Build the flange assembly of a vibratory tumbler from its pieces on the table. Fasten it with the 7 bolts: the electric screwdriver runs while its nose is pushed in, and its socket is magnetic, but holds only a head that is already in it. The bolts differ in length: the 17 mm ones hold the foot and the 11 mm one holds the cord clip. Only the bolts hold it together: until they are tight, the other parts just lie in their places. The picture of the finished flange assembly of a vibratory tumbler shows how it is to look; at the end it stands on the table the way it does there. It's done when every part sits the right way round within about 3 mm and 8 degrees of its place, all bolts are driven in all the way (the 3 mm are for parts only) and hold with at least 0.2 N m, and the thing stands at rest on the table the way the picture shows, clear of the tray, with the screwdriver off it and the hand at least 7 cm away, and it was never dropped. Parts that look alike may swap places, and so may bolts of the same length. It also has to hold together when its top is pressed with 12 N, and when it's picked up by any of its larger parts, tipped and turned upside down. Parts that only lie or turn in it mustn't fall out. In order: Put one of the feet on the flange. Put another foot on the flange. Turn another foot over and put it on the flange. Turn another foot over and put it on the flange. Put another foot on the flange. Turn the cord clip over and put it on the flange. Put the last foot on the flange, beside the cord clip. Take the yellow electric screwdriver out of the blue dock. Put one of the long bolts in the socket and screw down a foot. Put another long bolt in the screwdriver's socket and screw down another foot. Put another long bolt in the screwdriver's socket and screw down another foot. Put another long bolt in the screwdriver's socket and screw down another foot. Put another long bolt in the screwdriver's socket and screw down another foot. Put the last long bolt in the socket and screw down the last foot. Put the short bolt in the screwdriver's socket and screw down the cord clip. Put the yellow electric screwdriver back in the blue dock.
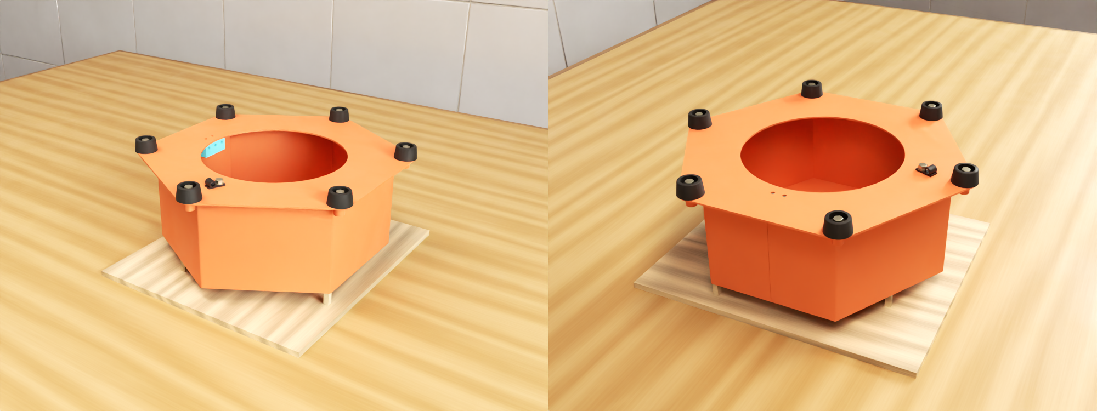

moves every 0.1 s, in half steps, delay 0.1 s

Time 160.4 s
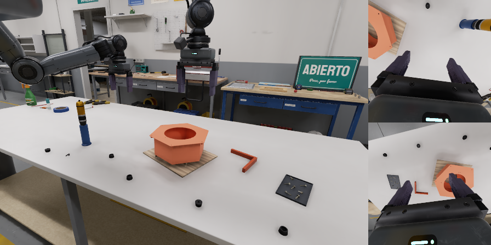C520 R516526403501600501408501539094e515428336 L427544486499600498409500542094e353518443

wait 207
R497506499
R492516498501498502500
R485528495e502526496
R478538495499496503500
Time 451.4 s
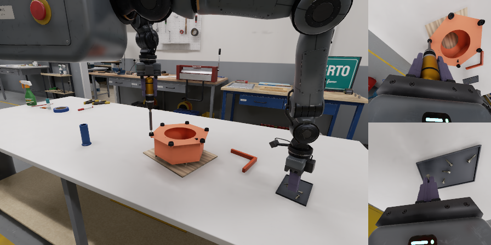C520 R600606386504600495568501573003e570476363 L466542451499600502597500526036e408436475

L500504500
L500504500
L500504500
R500500500
hold
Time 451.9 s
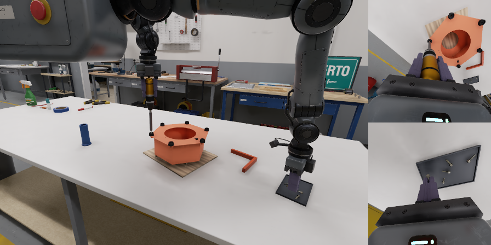C520 R600606386504600495568501573003e570476363 L466543451499600502597500526036e408436475

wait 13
L500500500
L500496500
L500494500
L502494500
hold
L502498500
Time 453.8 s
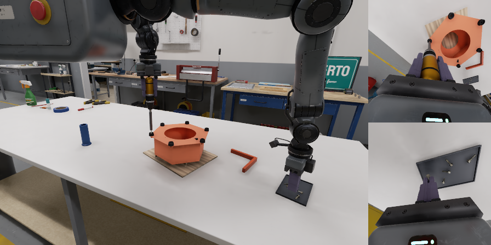C520 R600606386504600495568501573003e570476363 L466542451499600502597500526036e408436475

L502500500
L500502500
L500502500
L500504500
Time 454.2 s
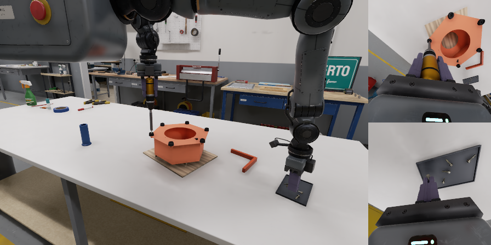C520 R600606386504600495568501573003e570476363 L466542451499600502597500526036e409436475

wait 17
L500498500
L500494502
L498494500
hold
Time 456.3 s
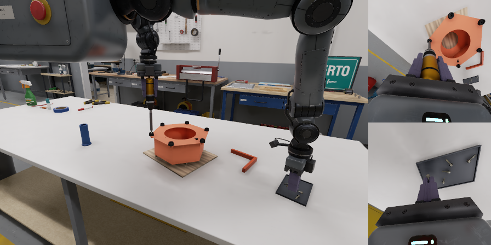C520 R600606386504600495568501573003e570476363 L466542451499600502597500526036e408436475

hold
hold
L500500500
L500502500
L500504500
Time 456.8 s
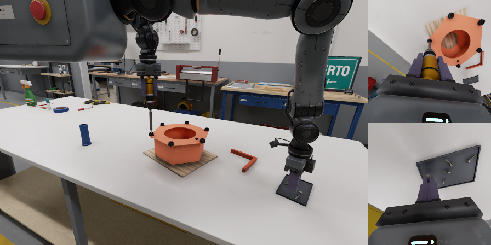C520 R600606386504600495568501573003e570476363 L466542451499600502597500526036e408436475

L500504500
L500504500
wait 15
L500500500
L500496500
L502496500
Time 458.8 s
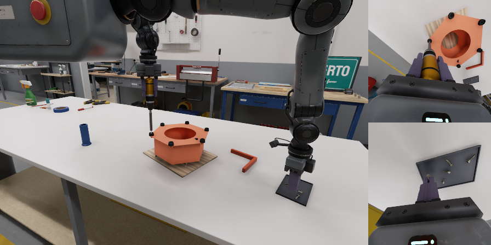C520 R600606386504600495568501573003e570476363 L466542451499600502597500526036e408437475

L502496502
hold
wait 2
L500502500
L500504500
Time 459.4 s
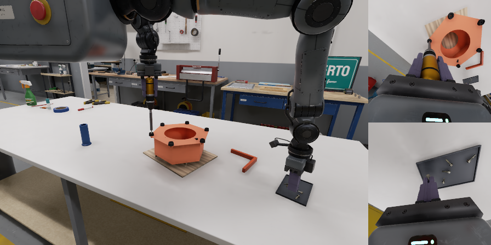C520 R600606386504600495568501573003e570476363 L466542451499600502597500526036e408436475

L500504500
hold
hold
L498504500
hold
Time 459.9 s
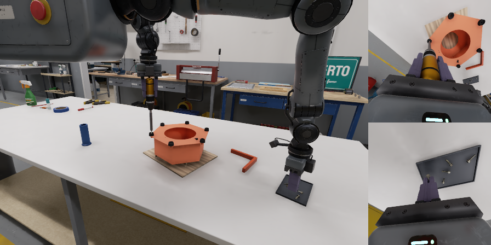C520 R600606386504600495568501573003e570476363 L466543451499600502597500526036e409437475

hold
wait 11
L500500500
L500496500
L498496500
